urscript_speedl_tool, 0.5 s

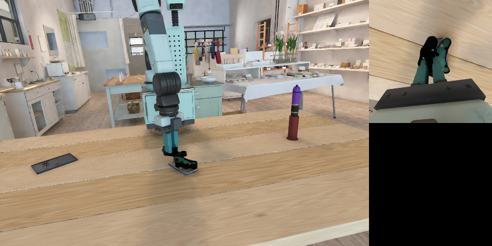R -63 308 717, -1 100 1, 75 0 67, 16. Camera 392, -2 29 96, 100 6 0

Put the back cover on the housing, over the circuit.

speedl(in_tool([-0.024, 0.057, 0.034, 0.00, 0.01, 0.13]), a=5)
rq_move(225)
